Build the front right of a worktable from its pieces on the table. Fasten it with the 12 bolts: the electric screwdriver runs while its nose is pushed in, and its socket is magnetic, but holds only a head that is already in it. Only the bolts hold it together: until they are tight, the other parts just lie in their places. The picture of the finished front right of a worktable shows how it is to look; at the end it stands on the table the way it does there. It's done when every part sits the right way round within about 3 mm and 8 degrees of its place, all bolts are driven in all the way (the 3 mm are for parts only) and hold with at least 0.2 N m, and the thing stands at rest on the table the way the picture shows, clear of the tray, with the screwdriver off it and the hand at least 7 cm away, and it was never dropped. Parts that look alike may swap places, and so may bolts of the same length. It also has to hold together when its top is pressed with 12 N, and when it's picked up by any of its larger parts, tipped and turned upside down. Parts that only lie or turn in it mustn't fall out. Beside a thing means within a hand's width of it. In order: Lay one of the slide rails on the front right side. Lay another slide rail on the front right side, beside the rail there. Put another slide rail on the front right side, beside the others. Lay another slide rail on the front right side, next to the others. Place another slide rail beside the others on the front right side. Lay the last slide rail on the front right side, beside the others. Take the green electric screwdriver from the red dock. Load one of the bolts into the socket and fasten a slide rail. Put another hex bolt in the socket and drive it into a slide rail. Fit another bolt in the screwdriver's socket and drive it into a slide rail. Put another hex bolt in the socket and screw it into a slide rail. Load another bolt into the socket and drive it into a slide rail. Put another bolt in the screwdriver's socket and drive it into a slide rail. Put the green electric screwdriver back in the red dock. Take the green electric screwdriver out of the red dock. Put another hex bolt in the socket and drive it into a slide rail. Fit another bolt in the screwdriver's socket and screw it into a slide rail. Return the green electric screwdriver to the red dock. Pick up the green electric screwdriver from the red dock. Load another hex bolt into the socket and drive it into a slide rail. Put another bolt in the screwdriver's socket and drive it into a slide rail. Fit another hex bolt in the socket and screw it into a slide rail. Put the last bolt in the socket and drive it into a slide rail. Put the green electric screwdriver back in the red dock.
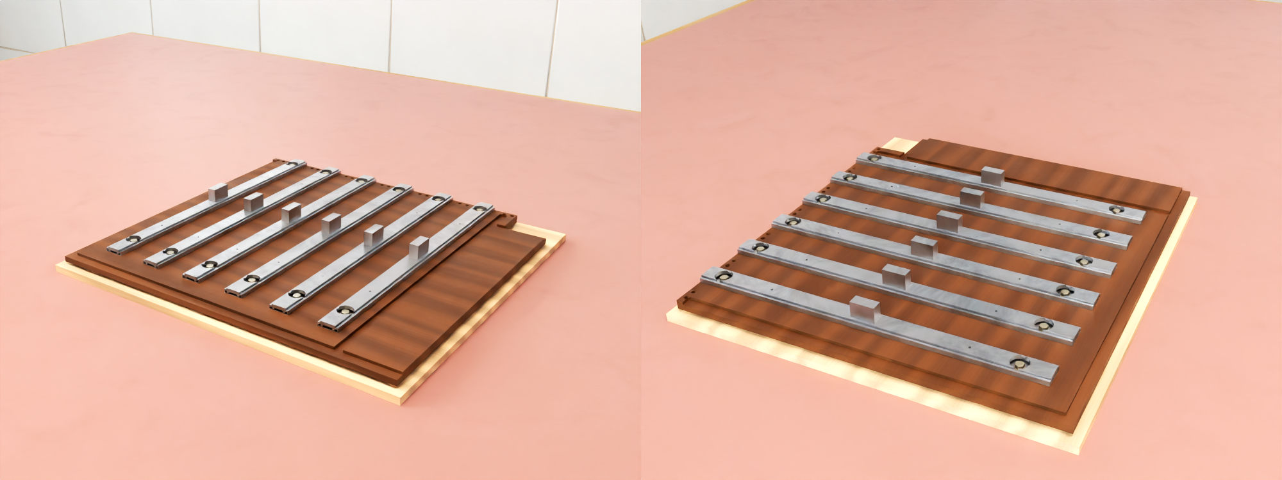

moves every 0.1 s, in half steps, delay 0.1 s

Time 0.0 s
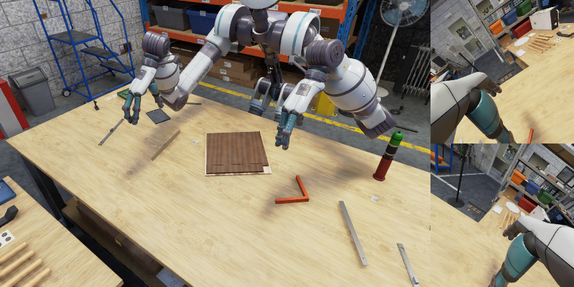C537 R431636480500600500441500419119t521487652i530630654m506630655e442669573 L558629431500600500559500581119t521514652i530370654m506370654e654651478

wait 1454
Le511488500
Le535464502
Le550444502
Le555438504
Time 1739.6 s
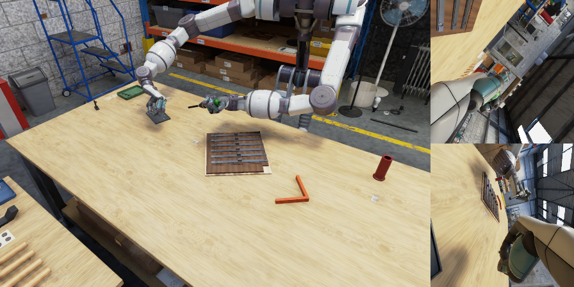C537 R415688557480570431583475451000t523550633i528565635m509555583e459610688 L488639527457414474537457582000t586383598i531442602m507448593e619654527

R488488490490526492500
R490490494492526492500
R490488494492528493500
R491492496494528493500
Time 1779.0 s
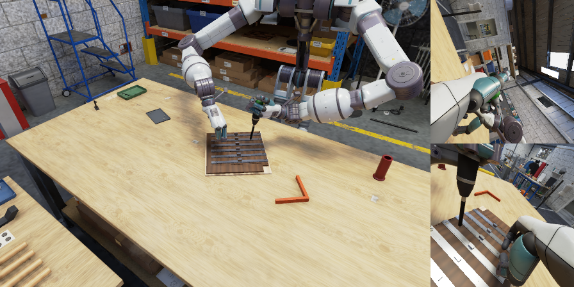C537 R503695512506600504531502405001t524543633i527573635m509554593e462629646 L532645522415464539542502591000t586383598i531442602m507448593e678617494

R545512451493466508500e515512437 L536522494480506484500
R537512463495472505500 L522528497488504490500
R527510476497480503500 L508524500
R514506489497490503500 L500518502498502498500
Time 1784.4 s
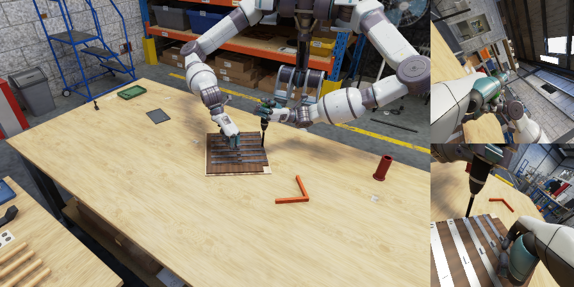C537 R512698501500600499554499416001t524543633i527573635m509554593e466632630 L539652521414477546545508589000t586383598i531442602m507448593e685610493

hold
hold
hold
hold
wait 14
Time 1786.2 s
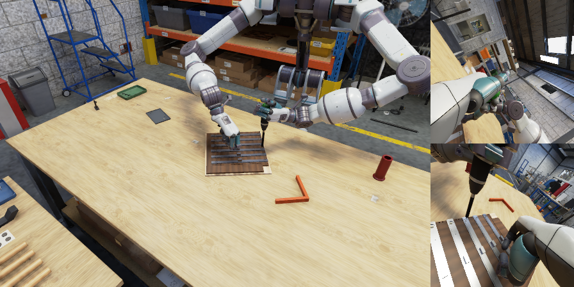C537 R512698501500600499554499416001t524543633i527573635m509554593e466632630 L539652521414477546545508589000t586383598i531442602m507448593e685610493

hold
hold
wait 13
L500500498
L498502492502500500500
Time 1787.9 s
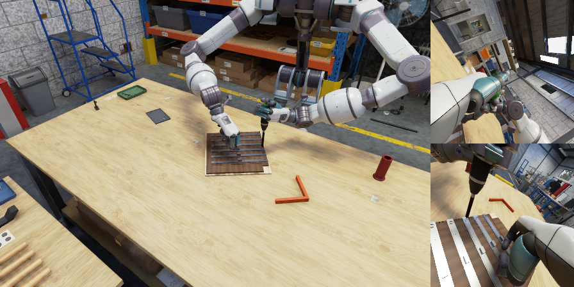C537 R512698501500600499554499416001t524543633i527573635m509554593e466632630 L539652521414477546545508589000t586383598i531442602m507448593e685610493

L496504491504500499500
L497506495
L500504500
L502502502500502498500
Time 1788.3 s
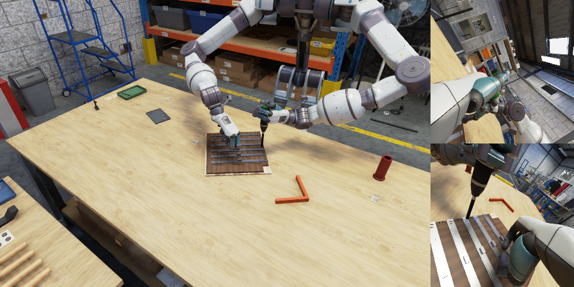C537 R512698501500600499554500416001t524543633i527573635m509554593e466632630 L538653520414476545545506589000t586383598i531442602m507448593e685611493

L502502502500504498500
L500502500500504498500
L500502500500504498500
L500502502498506498500e493490495
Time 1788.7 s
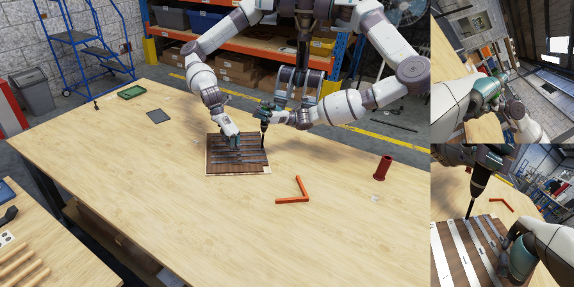C537 R512698501500600499554499416001t524543633i527573635m509554593e466632630 L538654520415476547547506588000t586383598i531442602m507448593e685611493

L500502502498506498500
L500500502500504498500
L502500502500504498500
L502500502498506498500
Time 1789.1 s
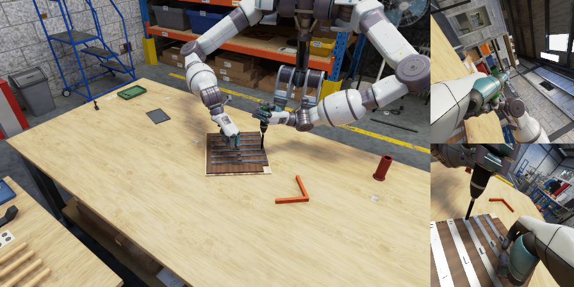C537 R512698501500600499554500416001t524543633i527573635m509554593e466632630 L539654520417476550551506586000t586383598i531442602m507448593e684609492

hold
L500502502500504498500
L501502504500506498500
L503500503
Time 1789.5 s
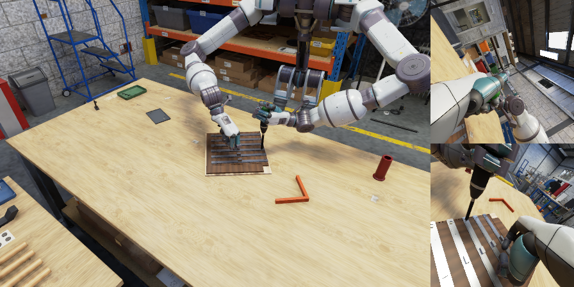C537 R512698501500600499554500416001t524543633i527573635m509554593e466632630 L539655521419476553554505584000t586383598i531442602m507448593e684608491

L503500503498504500500
L503502503
hold
L500500502
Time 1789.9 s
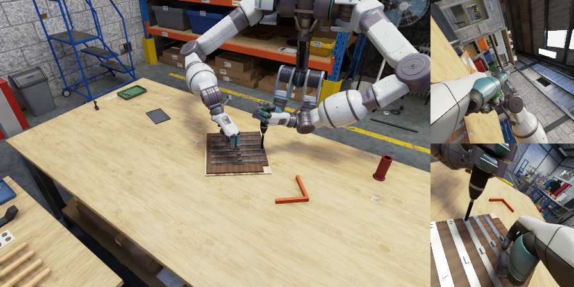C537 R512698501500600499554500416001t524543633i527573635m509554593e466632630 L540655522420476555556506583000t586383598i531442602m507448593e683608491

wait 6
L500500500
L498502500
hold
L498502500
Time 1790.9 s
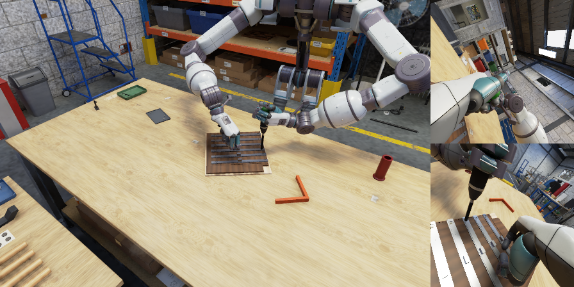C537 R512698501500600499554499416001t524543633i527573635m509554593e466632630 L539655522420476556556506583000t586383598i531442602m507448593e683608491

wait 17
L500500500
hold
hold
hold
hold
hold
hold
hold
hold
hold
hold
hold
hold
L502504500
L502506500
L500508502
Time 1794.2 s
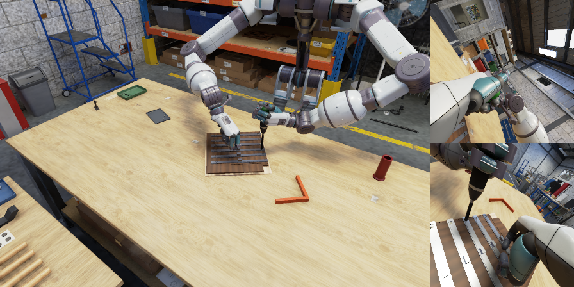C537 R512698501500600499554499416001t524543633i527573635m509554593e466632630 L539656522420477556556507583000t586383598i531442602m507448593e683608491

hold
L502506498
hold
hold
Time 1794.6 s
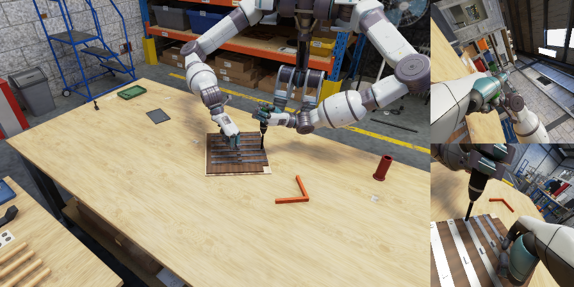C537 R512698502500600499554499416001t524543633i527573635m509554593e466632630 L539656522420478556556507583000t586384598i531442602m507448593e683609491

L502504500
hold
L500506500
hold
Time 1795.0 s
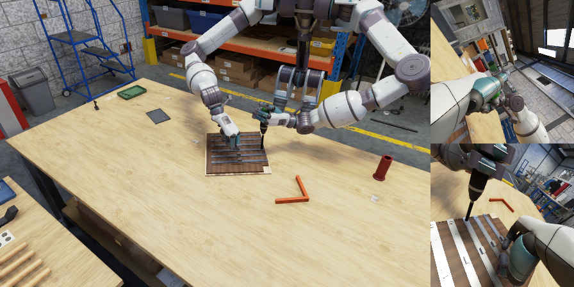C537 R512698502500600499554499416001t524543633i527573635m509554593e466632630 L539656522420478556556507583000t586384598i531442602m507448593e683609491

hold
L500504498
hold
L503502495
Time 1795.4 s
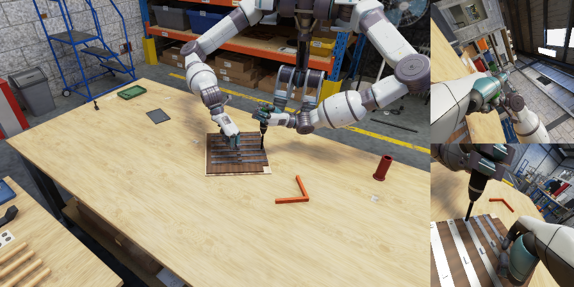C537 R512698502500600499554499416001t524543633i527573635m509554593e466632630 L539657522420478556556507583000t586384598i531442602m507448593e683609491

L505498495e498496500
hold
L502500498
hold
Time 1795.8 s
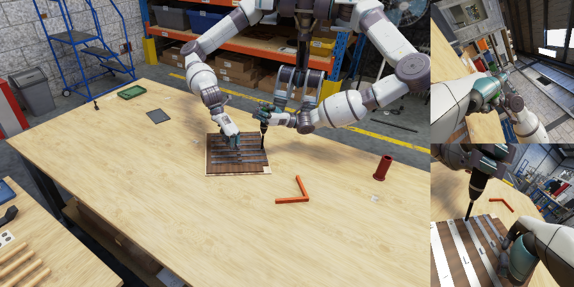C537 R512698501500600499554499416001t524543633i527573635m509554593e466632630 L539656522420477556556507583000t586384598i531442602m507448593e683608491

hold
hold
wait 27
L500504502
L499506504
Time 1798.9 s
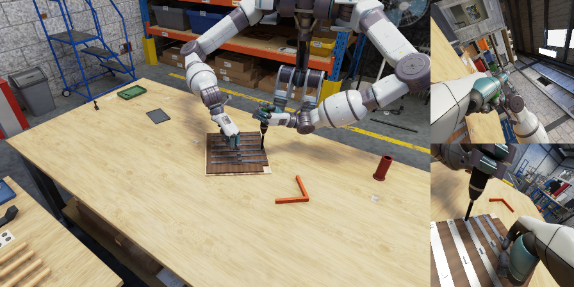C537 R512698502500600499554499416001t524543633i527573635m509554593e466632630 L540656522420477556556506583000t586384598i531442602m507448593e683608491

L498508502
L498508502
hold
hold
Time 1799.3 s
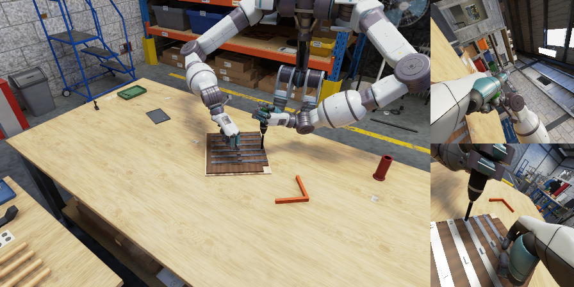C537 R512698502500600499554499416001t524543633i527573635m509554593e466632630 L539657523420478556556507583000t586384598i531442602m507448593e683608491

hold
L500506498
hold
L502506500
